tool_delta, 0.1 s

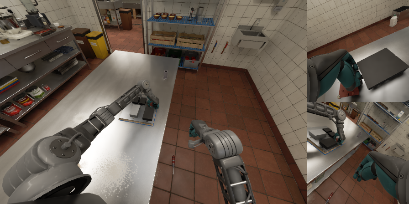R 196 515 199, -2 100 0, 7 0 100, 0, tips 14 65 113, 20 39 120, 5 37 118, -10 43 55. L -8 703 490, -18 96 -19, -97 -14 22, 2, tips 18 -35 107, 18 -60 108, 6 -43 74, -10 -40 66. Base. Head 50 51. Camera 1487, 0 78 62, 100 0 0

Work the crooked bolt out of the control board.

Rt503500500i499497499m500500500r500499500 L501501501t500500500i500501499m500500500r500500500 B500500500 E500500
